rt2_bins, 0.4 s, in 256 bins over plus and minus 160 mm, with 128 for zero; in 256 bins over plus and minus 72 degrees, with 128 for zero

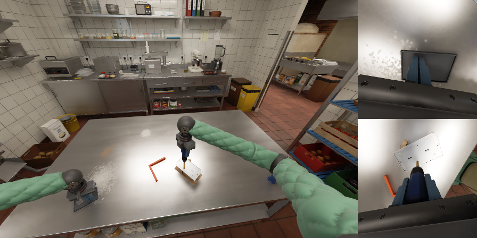R 592 -102 972, 0 -1 -100, -87 -49 0, 32. L 501 452 775, 1 0 -100, -31 95 0, 2. Camera 147 -7 1534, 81 -11 -58, -13 -99 0

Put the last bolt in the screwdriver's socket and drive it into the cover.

0 128 128 132 128 128 128 203 128 128 134 128 128 129 255
